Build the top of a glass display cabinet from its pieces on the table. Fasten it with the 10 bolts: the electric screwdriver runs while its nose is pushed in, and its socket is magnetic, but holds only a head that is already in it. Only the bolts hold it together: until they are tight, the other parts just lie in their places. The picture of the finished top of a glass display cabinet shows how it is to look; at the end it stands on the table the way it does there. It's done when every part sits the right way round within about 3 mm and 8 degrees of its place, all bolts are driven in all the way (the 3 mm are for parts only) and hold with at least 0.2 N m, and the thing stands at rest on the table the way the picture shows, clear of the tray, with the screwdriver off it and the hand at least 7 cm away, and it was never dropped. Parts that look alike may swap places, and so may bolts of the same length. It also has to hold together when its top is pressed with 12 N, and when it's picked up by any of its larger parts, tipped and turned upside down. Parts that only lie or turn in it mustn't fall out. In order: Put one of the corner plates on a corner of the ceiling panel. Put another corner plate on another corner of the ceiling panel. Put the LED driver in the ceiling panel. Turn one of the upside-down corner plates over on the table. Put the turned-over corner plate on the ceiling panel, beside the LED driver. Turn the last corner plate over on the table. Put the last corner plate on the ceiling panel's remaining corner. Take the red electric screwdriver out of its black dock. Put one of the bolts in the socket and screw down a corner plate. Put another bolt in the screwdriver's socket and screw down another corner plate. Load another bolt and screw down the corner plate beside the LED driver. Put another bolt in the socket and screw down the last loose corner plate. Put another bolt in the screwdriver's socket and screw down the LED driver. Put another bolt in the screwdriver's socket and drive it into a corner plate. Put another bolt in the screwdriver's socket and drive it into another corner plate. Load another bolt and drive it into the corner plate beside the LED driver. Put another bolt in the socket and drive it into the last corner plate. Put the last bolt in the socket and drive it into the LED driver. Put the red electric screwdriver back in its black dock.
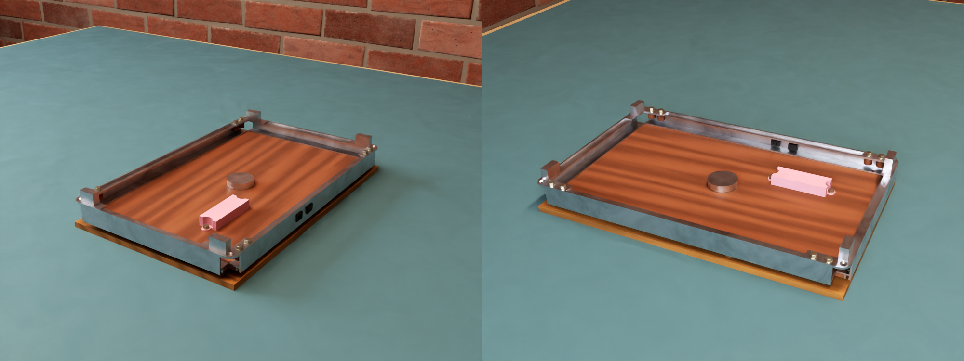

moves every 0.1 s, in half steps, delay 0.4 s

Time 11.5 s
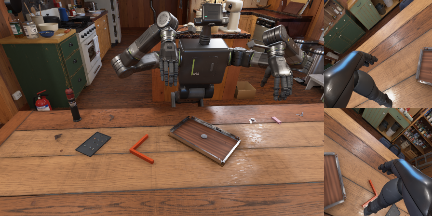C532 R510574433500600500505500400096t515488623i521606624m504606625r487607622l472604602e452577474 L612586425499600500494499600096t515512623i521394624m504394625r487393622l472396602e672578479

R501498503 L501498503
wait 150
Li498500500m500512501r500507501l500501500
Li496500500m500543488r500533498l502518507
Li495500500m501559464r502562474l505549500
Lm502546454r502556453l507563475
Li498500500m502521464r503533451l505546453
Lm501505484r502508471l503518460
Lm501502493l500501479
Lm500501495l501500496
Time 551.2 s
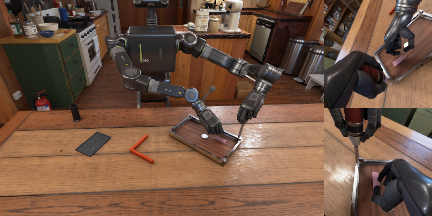C532 R567644431539590517541500409003t518533606i518561608m506543574r490540566l478539559e462591466 L594622426504600503574495567025t517475624i523435625m505434624r490456556l478458551e611593512

hold
L497500501
L497508501
L497510501
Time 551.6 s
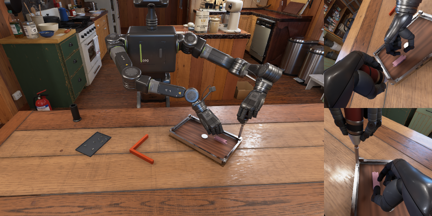C532 R567644431539590517541500409003t518533606i518561608m506543574r490540566l478539559e462591466 L594622426504600504574495567026t515475624i524435625m507433625r489456556l478458551e611593511

L499508502
hold
Lt492471489
L499500502
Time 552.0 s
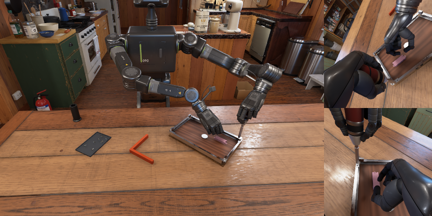C532 R567644431539590517541500409003t518533606i518561608m506543574r490540566l478539559e462591466 L594622426504600504574495567026t515475624i524435625m507434625r489456556l478458551e611593511

L500494500
L500492500
hold
L497502501
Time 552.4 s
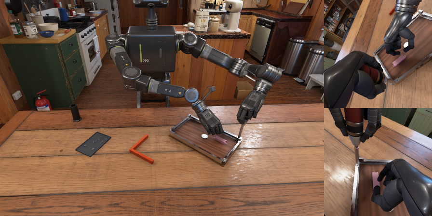C532 R567644431539590517541500409003t518533606i518561608m506543574r490540566l478539559e462591466 L594622426504600503574495567026t515475624i524435625m507434625r489456556l478458551e611594512

L497508501
L499510502
hold
hold
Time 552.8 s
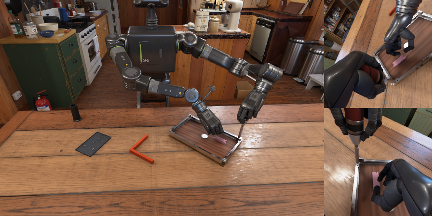C532 R567644431539590517541500409003t518533606i518561608m506543574r490540566l478539559e462591466 L594622426504600504574495566026t514475624i524435625m507433625r489456556l478458551e611593511

hold
L499500502
L497494501
L497492501
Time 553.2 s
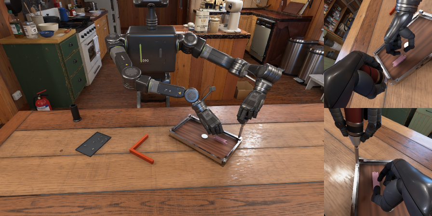C532 R567644431539590517541500409003t518533606i518561608m506543574r490540566l478539559e462591466 L594622426504600503574495567026t514475624i524435625m507434625r489456556l478458551e611594512

hold
L499500502
L499508502
L499510502t495471489
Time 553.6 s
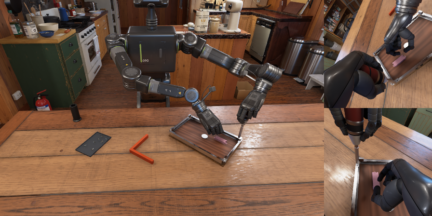C532 R567644431539590517541500409003t518533606i518561608m506543574r490540566l478539559e462591466 L594622426504600504574494567026t514475624i524436625m507433625r489456556l478458551e611593511

hold
hold
Li499511496
L497500501
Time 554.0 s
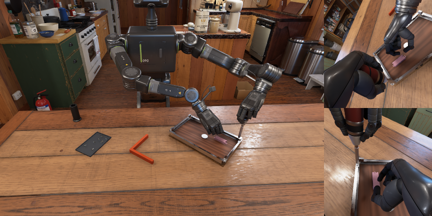C532 R567644431539590517541500409003t518533606i518561608m506543574r490540566l478539559e462591466 L594622426504600503574495567026t514475624i524436625m507433625r489456556l478458551e611593512

L498494499
L498492499i498509497
hold
L499502502t496471490
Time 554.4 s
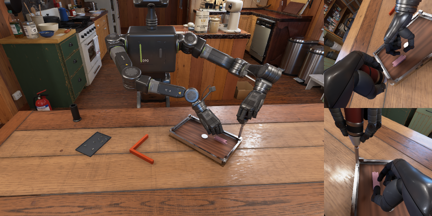C532 R567644431539590517541500409003t518533606i518561608m506543574r490540566l478539559e462591466 L594622426504600503574495567026t514476624i524436625m507434625r489456556l478458551e611594512

L499508502
L499510502
hold
Li498510497
